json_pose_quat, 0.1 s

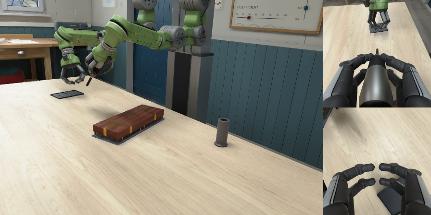R 532 -158 86, -1 42 -91, 83 -51 -24, 8, tips 18 -12 131, 18 12 130, -18 12 130, -18 -12 130. L 543 90 203, 1 -71 -71, -100 4 -6, 13, tips 19 14 145, 18 -15 145, -18 -12 144, -18 12 144. Base. Camera 1059 1119 423, -62 -71 -32, -76 64 5
{"right": {"position": [0.532, -0.158, 0.086], "rotation": [0.191, -0.863, -0.458, -0.094], "gripper": 0.008, "thumb": [0.018, -0.012, 0.131], "index": [0.018, 0.012, 0.130], "middle": [-0.018, 0.012, 0.130], "ring": [-0.018, -0.012, 0.130]}, "left": {"position": [0.543, 0.090, 0.203], "rotation": [0.258, 0.632, -0.673, 0.285], "gripper": 0.013, "thumb": [0.019, 0.014, 0.145], "index": [0.018, -0.015, 0.145], "middle": [-0.018, -0.012, 0.144], "ring": [-0.018, 0.012, 0.144]}, "base": [0.000, 0.000, 0.000]}

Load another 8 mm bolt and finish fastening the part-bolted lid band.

{"right": {"position": [0.529, -0.185, 0.088], "rotation": [0.153, -0.936, -0.315, -0.032], "thumb": [0.018, -0.012, 0.130]}, "left": {"position": [0.544, 0.134, 0.221], "rotation": [0.237, 0.639, -0.685, 0.259], "gripper": 0.000, "thumb": [0.016, -0.005, 0.135], "index": [0.027, 0.012, 0.131], "middle": [-0.008, 0.011, 0.132], "ring": [-0.009, -0.012, 0.131]}}
